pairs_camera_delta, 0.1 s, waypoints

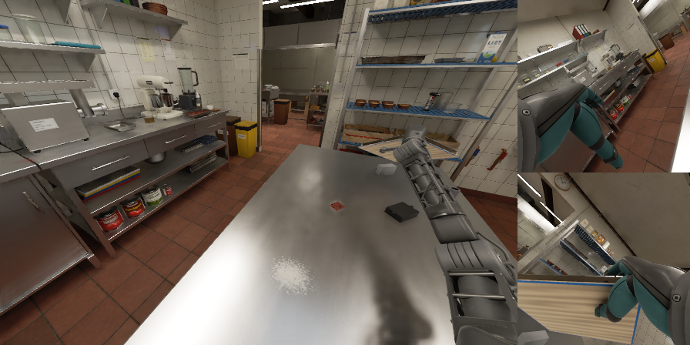R 663 -143 759, 59 15 79, 31 -95 -5, 19, tips 12 21 124, 26 53 124, 3 56 125, -12 58 123. L -460 382 252, -21 52 83, 35 83 -43, 96, tips 15 12 123, 22 -106 124, 4 -106 125, -12 -107 122. Base. Head -46 30. Camera 1322, 0 -86 -51

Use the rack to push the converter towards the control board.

R: position x=+9 y=+14 z=+24 rotation rx=+4.5 ry=+1.8 rz=-3.0 grip=-15 thumb thumb_x=+8 thumb_y=+48 thumb_z=-22 index index_x=-6 index_y=-14 index_z=-8 middle middle_x=+1 middle_y=-7 middle_z=-4 ring ring_x=+1 ring_y=-6 ring_z=-3 | L: position x=+1 y=-1 z=+1 rotation rx=+0.1 ry=+0.0 rz=+0.0 grip=-1 thumb thumb_x=+0 thumb_y=+0 thumb_z=+0 index index_x=+0 index_y=+0 index_z=+0 middle middle_x=+0 middle_y=+0 middle_z=+0 ring ring_x=-1 ring_y=+1 ring_z=+0 | base forward=-1 left=+0 turn_left=+0.0
